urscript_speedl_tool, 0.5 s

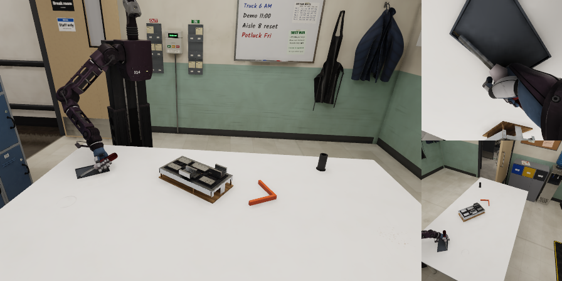R -498 637 1064, 57 21 -79, 1 96 26, 0, tips 30 53 86, 16 29 60, 4 28 60, -7 24 56, -18 24 55. Base. Camera 671, 1 41 91, 100 -2 0

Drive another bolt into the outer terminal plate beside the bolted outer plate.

speedl(in_tool([0.002, -0.009, -0.001, 0.20, 0.04, -0.01]), a=5)
rq_move(255)
set_thumb([0.000, 0.000, 0.000])
set_index([0.000, 0.000, 0.000])
set_middle([0.000, 0.000, 0.000])
set_ring([0.000, 0.000, 0.000])
set_little([0.000, 0.000, 0.000])
set_base([0.000, 0.000, 0.000])
